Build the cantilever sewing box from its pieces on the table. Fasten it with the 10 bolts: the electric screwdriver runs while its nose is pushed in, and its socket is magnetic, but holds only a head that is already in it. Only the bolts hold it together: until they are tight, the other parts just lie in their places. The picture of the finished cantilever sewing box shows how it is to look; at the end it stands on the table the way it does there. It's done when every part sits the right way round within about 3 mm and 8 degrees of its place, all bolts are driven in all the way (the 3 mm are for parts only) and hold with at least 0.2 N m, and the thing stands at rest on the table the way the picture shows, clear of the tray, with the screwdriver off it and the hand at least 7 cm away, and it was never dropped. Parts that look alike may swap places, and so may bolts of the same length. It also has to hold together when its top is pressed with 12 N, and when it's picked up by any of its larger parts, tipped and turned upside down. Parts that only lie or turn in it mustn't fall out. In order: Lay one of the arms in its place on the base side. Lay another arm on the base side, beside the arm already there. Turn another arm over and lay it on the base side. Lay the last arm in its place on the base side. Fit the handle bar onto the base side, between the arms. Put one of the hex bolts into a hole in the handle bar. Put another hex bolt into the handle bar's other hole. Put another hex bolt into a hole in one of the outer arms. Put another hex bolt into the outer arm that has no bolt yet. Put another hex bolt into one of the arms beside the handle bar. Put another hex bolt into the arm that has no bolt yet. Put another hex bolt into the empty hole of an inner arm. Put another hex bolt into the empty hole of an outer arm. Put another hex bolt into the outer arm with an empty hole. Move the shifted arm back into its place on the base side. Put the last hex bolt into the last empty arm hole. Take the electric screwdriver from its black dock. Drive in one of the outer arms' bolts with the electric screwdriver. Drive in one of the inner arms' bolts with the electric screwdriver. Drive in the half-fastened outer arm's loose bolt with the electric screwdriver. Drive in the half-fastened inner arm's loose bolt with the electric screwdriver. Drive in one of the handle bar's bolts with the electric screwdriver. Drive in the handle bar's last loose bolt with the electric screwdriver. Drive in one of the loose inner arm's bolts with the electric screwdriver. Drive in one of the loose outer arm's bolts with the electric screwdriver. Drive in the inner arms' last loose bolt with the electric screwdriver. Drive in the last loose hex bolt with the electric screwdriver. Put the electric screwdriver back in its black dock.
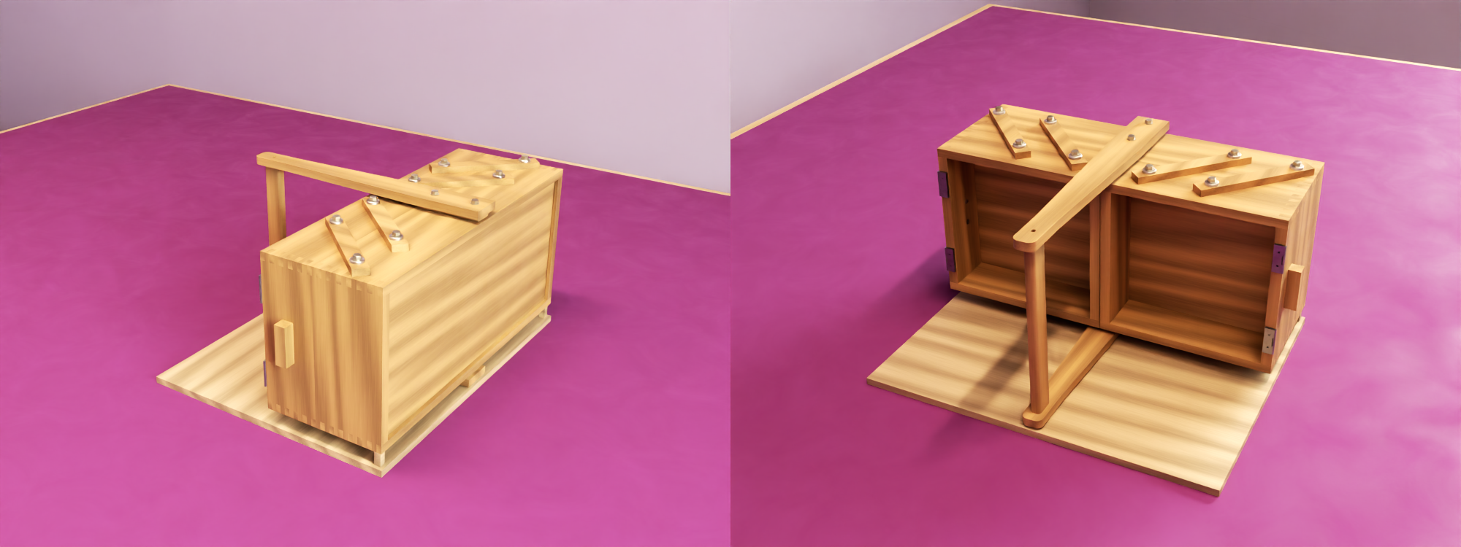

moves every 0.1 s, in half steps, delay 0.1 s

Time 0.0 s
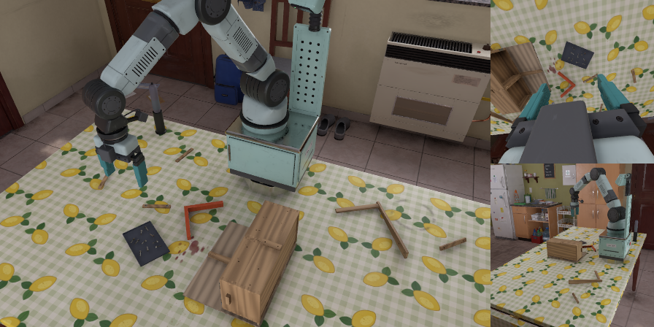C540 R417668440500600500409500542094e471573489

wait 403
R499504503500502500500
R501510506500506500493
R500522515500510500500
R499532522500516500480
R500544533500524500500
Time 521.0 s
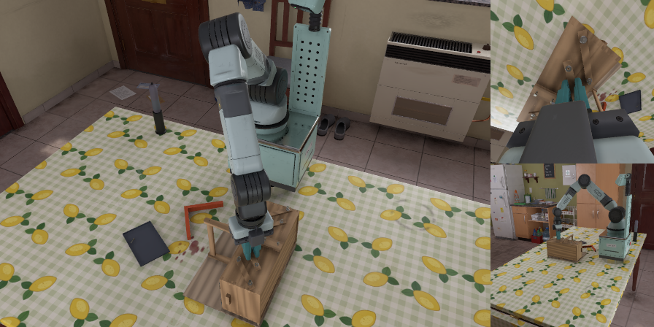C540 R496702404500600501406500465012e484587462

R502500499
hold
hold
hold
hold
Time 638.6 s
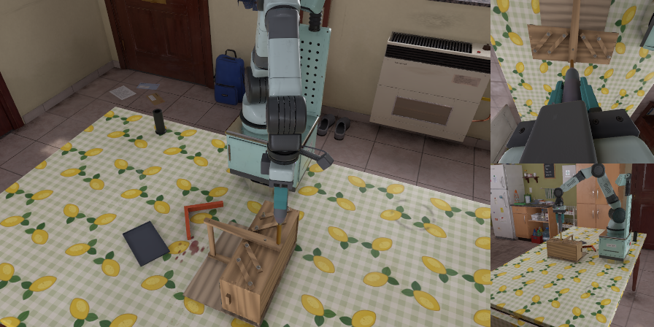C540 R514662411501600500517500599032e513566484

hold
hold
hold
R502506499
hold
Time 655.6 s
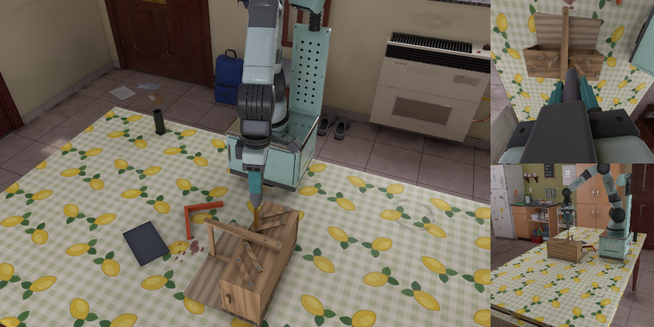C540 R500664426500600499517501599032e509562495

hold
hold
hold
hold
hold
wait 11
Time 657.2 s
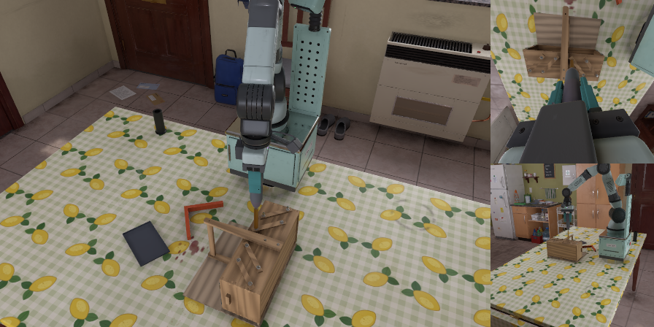C540 R500664426500600499517501599032e509562495

hold
hold
hold
hold
hold
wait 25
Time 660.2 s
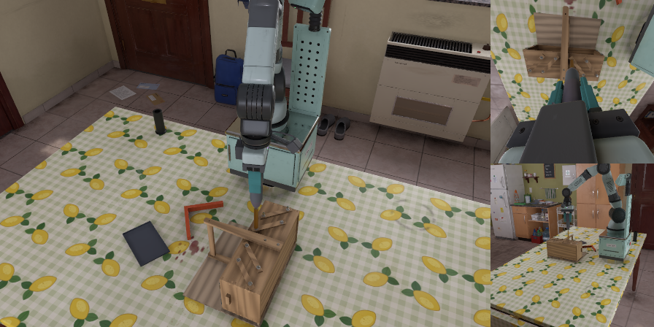C540 R500664426500600499517501599032e509562495

hold
hold
hold
hold
hold
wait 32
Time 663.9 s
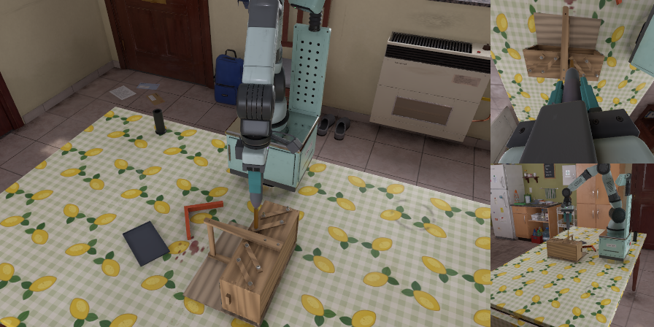C540 R500664426500600499517501599032e509562495

hold
hold
hold
hold
hold
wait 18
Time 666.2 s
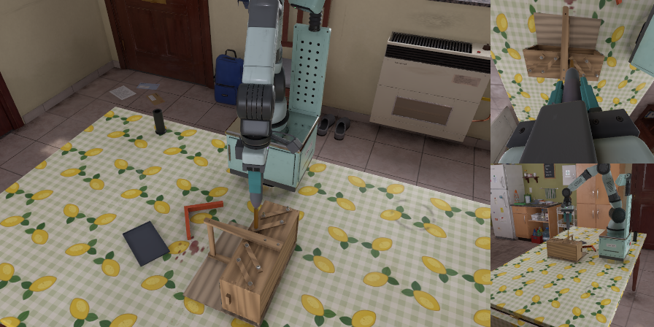C540 R500664426500600499517501599032e509562495

hold
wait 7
R500506504
R500504504
hold
R500502504
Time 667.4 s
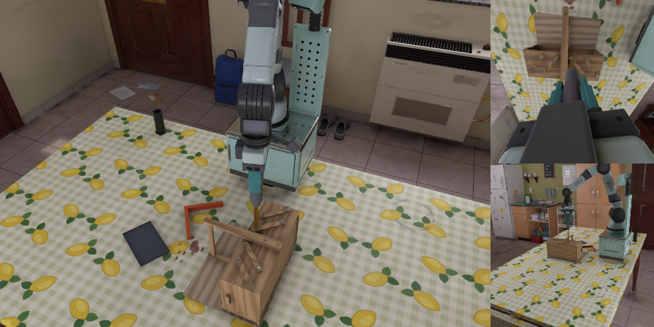C540 R500663426500600499517501599032e509562495

R500502504
R500502504
R500502504
hold
R500502504
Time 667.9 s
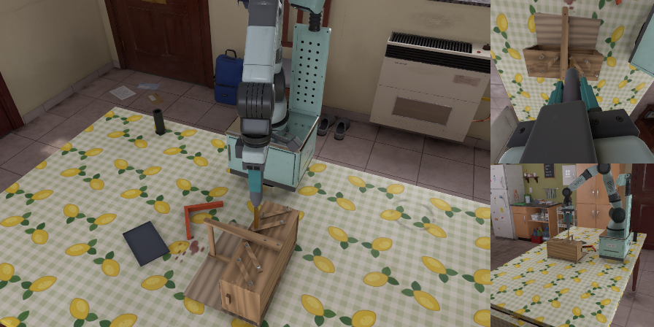C540 R500663427501600500517500599032e509561496

R499500503
hold
R499500503
hold
hold
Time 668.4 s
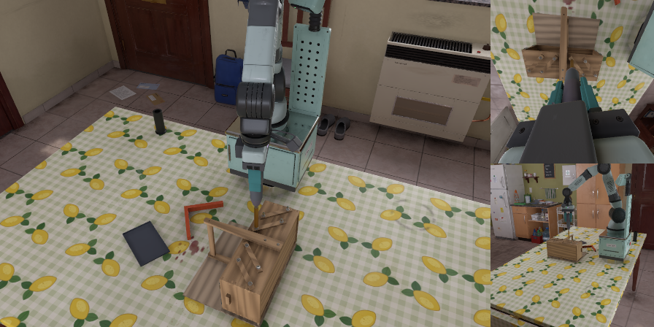C540 R500663427501600500517500599032e509561496

hold
hold
hold
hold
hold
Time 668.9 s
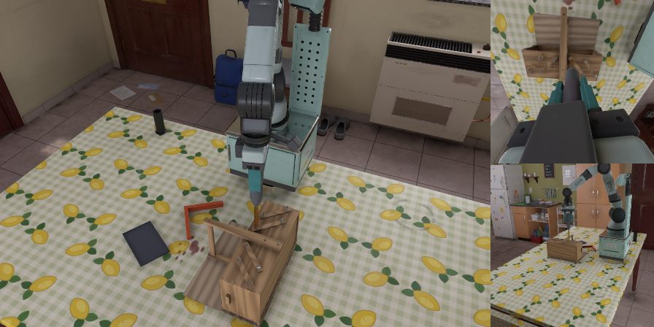C540 R500663427501600499517500599032e509561496

hold
hold
hold
hold
hold
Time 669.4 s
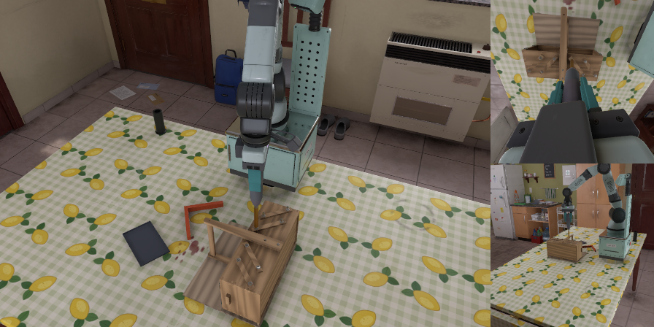C540 R500663427501600499517500599032e509561496

hold
hold
hold
hold
hold
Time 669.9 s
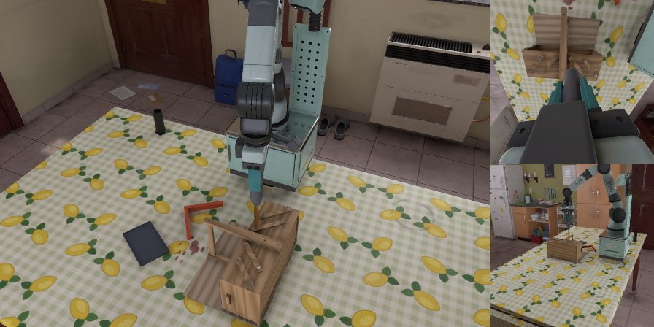C540 R500663427501600499517500599032e509561496

hold
hold
hold
hold
hold
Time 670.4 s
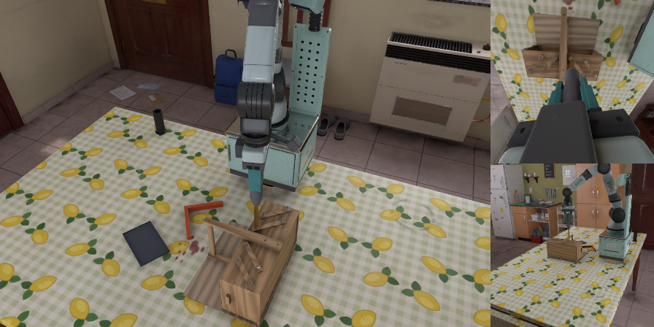C540 R500663427501600499517500599032e509561496

hold
hold
hold
hold
hold
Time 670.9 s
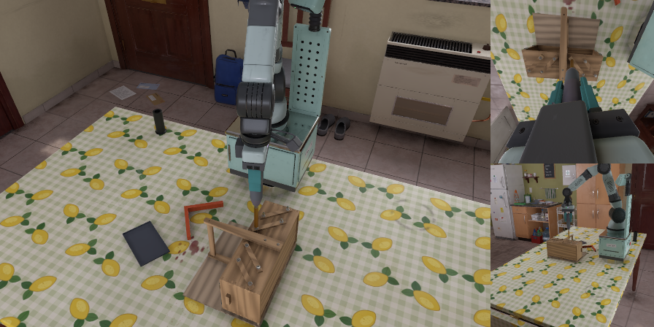C540 R500663427501600499517500599032e509561496

hold
hold
hold
hold
hold
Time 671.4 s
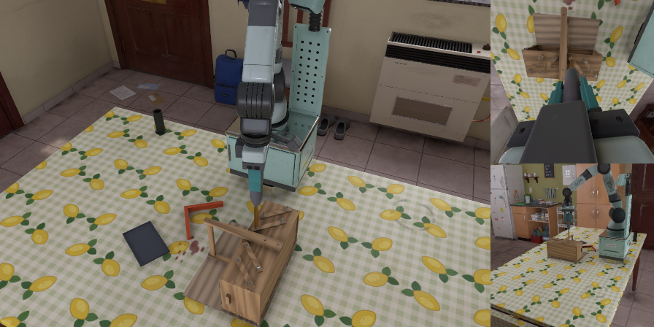C540 R500663427501600500517500599032e509561496

hold
hold
hold
hold
hold
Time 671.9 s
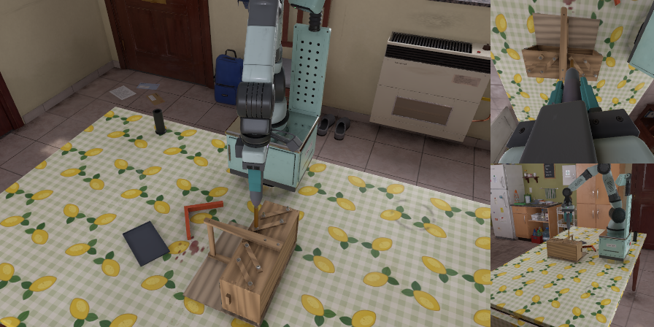C540 R500663427501600500517500599032e509561496

hold
hold
hold
hold
hold
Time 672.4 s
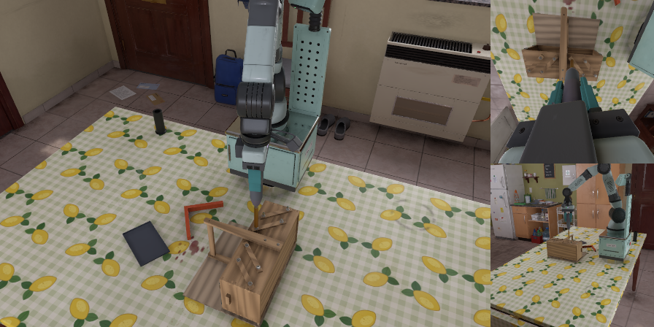C540 R500663427501600500517500599032e509561496

hold
hold
hold
hold
hold
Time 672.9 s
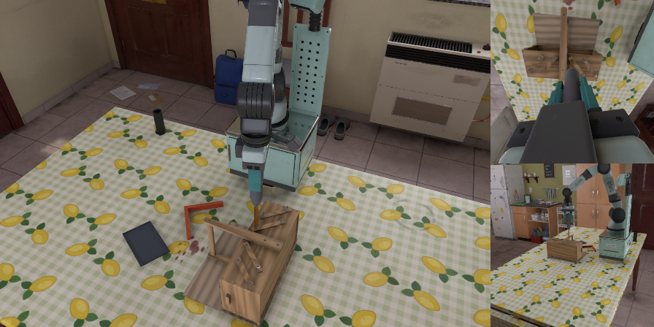C540 R500663427501600500517500599032e509561496

hold
hold
hold
hold
hold
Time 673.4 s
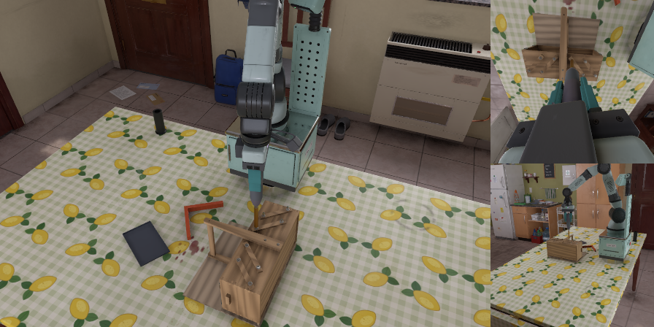C540 R500663427501600500517500599032e509561496

hold
R500502500
R500504500
R498506501
hold
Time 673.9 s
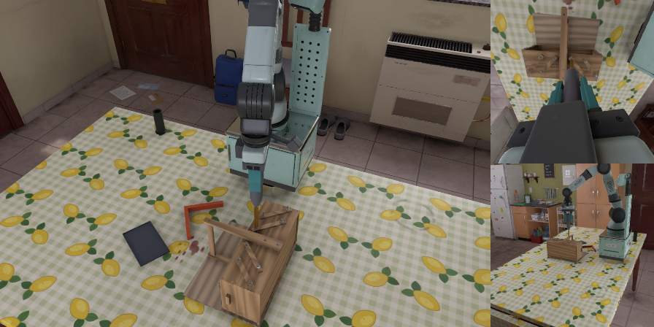C540 R500663427501600500517500599032e509561496

hold
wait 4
R499506503
hold
hold
R498506501
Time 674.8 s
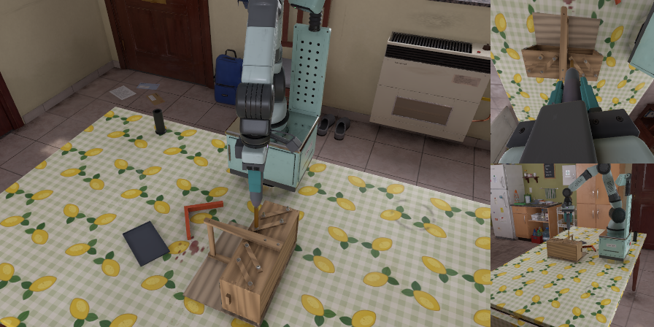C540 R500664427501600499517501599032e509561496

hold
hold
R499506503
hold
hold
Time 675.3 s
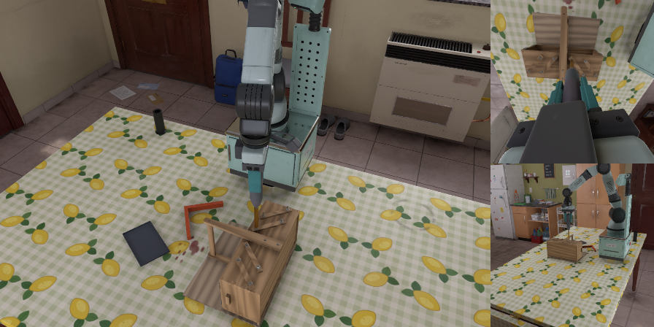C540 R500664427501600499517500599032e509561496

R498506501
hold
hold
R499506503
hold
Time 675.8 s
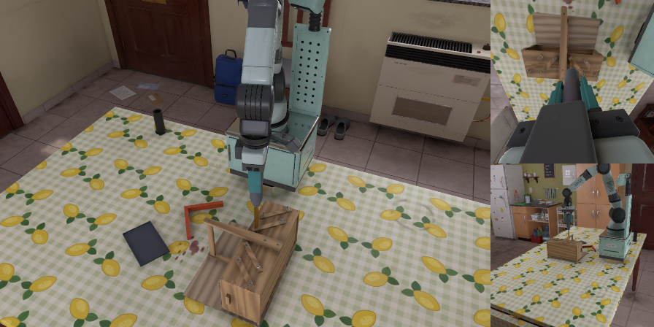C540 R500664427501600499517500599032e509562495

hold
hold
hold
R498506501
hold
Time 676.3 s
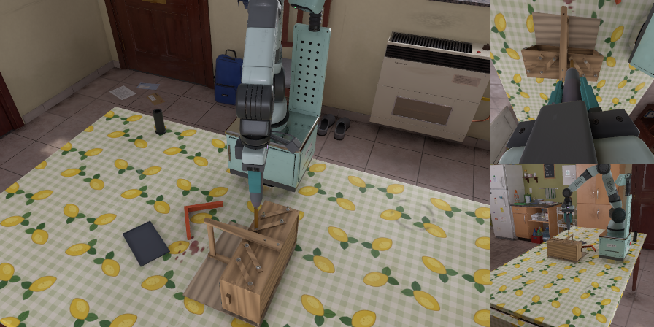C540 R500664427501600499517501599032e509561496

hold
R499506503
R499508503
hold
R498506501
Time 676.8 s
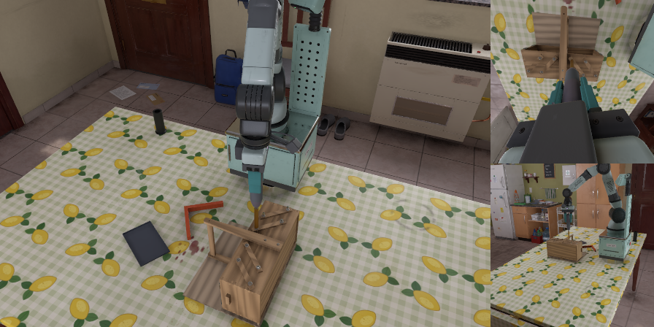C540 R500664427501600499517501599032e509562495

hold
hold
hold
R499508503
hold
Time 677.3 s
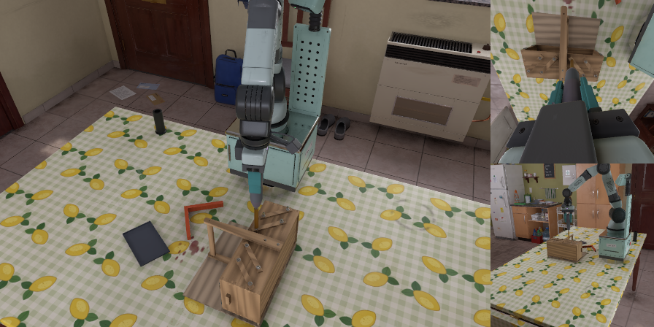C540 R500665427501600500517500599032e509562495

hold
hold
hold
hold
hold
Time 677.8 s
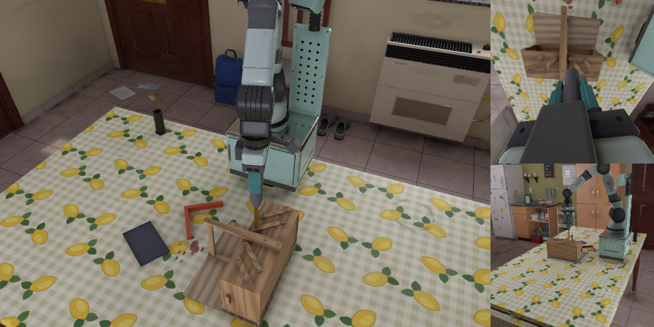C540 R500665427501600499517500599032e509562495

hold
R498508501
hold
hold
hold
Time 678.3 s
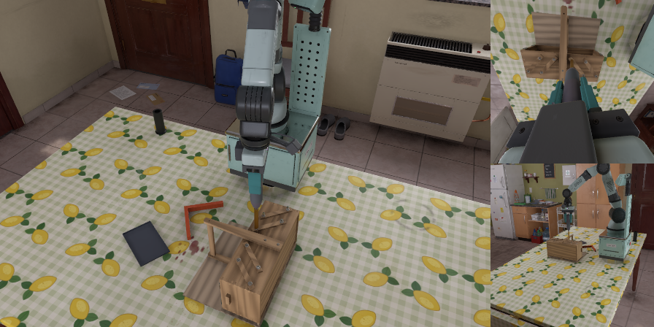C540 R500665427501600500517500599032e509562495

hold
hold
hold
hold
hold
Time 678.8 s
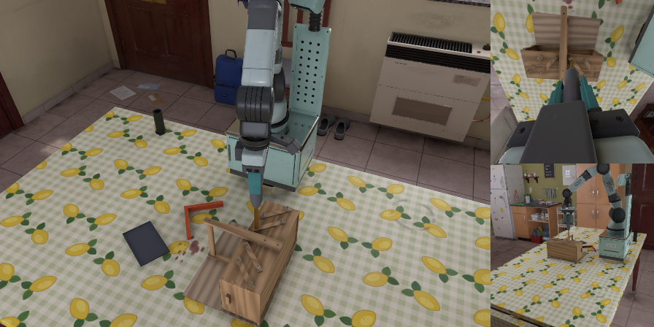C540 R500665427501600500517500599032e509562495

R499506503
hold
hold
hold
hold
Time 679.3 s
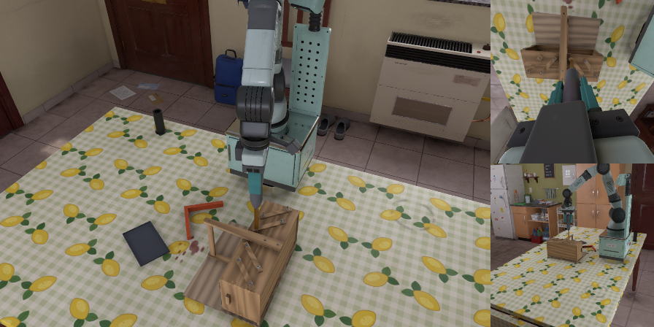C540 R500665427501600499516500599032e509562495

R498508501
hold
hold
hold
hold
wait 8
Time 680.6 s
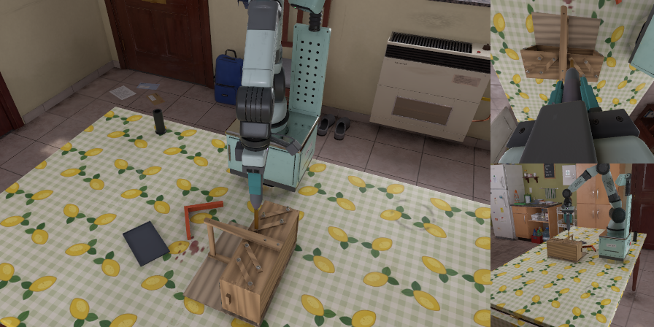C540 R500665427501600500517500599032e509562495

hold
hold
R499506503
hold
hold
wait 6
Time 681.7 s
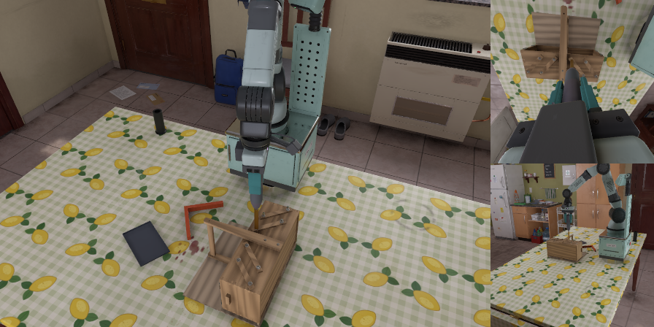C540 R500665427501600499517500599032e509562495

hold
hold
hold
hold
hold
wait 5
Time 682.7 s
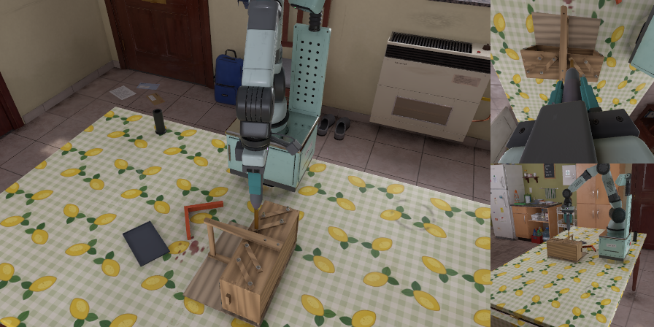C540 R500665427501600499517500599032e509562495

hold
hold
hold
hold
hold
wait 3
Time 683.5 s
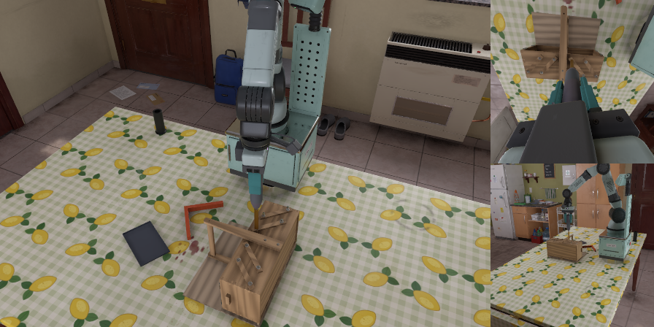C540 R500665427501600499517500599032e509562495

hold
hold
hold
hold
hold
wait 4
